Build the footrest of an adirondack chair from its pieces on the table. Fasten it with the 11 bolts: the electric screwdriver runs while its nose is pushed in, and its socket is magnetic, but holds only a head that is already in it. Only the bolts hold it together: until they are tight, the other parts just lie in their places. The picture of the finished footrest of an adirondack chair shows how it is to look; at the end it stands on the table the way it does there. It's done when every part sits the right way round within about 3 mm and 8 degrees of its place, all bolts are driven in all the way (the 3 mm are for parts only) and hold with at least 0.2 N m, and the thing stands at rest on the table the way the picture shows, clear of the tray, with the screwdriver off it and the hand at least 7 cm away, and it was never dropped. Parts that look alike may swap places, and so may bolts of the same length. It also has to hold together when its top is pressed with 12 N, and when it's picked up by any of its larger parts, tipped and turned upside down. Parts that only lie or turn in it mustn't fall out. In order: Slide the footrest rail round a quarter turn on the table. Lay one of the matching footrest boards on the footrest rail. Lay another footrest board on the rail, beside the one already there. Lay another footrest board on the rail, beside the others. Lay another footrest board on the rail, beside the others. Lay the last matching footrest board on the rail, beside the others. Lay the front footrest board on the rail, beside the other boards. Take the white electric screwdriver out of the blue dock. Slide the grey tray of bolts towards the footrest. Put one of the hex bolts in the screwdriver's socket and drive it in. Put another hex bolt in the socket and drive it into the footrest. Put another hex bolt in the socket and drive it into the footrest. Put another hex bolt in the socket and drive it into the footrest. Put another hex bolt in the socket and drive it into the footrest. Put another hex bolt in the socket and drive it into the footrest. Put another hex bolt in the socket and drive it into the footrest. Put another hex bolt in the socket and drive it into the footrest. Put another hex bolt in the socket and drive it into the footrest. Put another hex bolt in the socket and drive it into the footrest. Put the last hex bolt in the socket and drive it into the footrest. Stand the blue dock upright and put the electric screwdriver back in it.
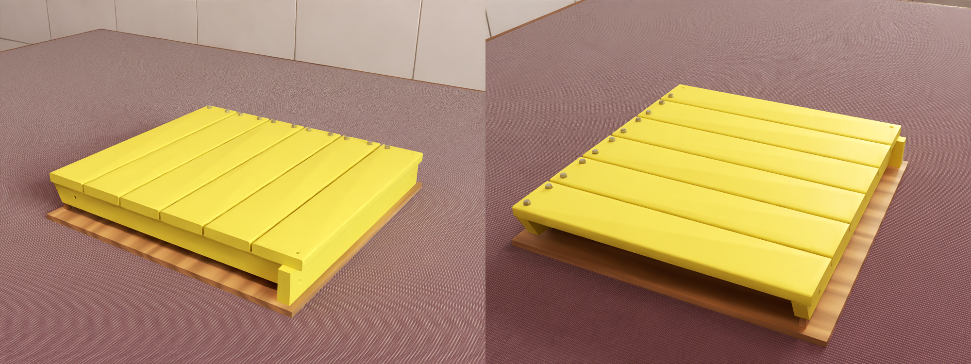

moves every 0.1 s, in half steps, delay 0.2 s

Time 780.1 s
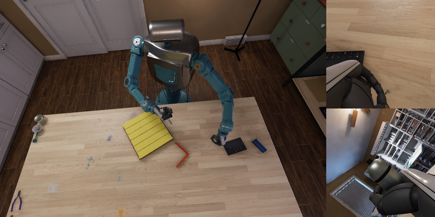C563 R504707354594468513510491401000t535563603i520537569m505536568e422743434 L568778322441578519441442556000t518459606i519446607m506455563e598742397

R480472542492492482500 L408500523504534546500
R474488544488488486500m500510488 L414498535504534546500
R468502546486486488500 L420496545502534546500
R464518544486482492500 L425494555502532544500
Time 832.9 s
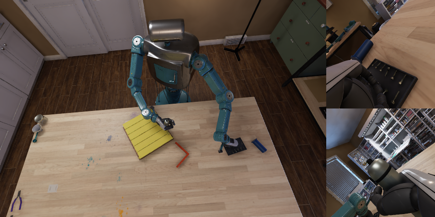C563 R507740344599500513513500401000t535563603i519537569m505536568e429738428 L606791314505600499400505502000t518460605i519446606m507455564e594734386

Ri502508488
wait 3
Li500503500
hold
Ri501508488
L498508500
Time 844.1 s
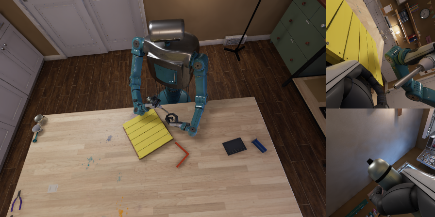C563 R480723389566461564545452425000t535563603i520537569m506536569e424755445 L495765374464482591590469529000t518460606i519447607m507455563e561764404

L498490498
Rm499510489 L498496500
hold
L496500504
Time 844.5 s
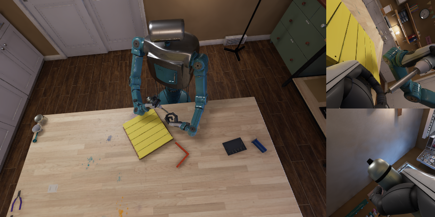C563 R480723389566461564545452425000t535563603i520537569m505536569e424755445 L495763374464482591590469529000t518459606i519447607m507455563e561764403

Rm500510489
L496502504
hold
L498500502
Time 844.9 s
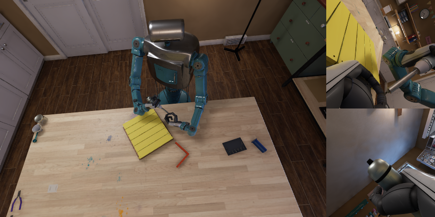C563 R480723389566461564545452425000t535563603i520537569m505536568e424755445 L494763374464482591590469529000t518459606i519447607m507455563e561764404

L498498500500500498500
L500496498492504486500
Rm501510489 L504494494482508474500
L506494494476510468500e534472460
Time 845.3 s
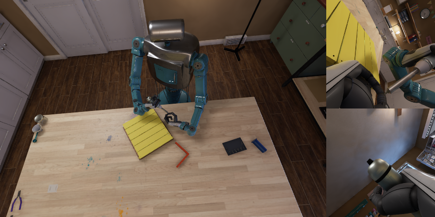C563 R480723389566461564546453425000t535563603i520537569m505536568e424755445 L494763374464485592589466529000t518459606i519447607m507455563e561764403

R502500500 L504494494476510466500
L504494494476510466500e524468458
Rm500510488 L504494496476508468500
L504494498476494482500
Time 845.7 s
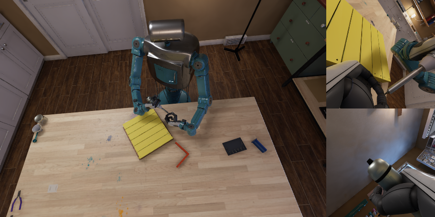C563 R480723389566461564545452425000t535563603i520537569m506536568e424755445 L495763373471509595581450530000t518459606i519447607m507455563e567758395

L504496500476478498500
L502496502476470506500
L502498502476468506500
L502498502476468508500
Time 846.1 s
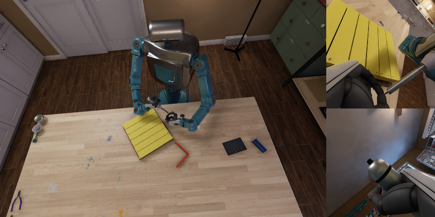C563 R480723389566461564545452425000t535563603i520537569m506536568e425755445 L495763373461527588573451547000t518459606i519447607m507455563e574758398

L502498504476468508500
L502498504476468508500
L500498504476468508500
L500498504476470508500
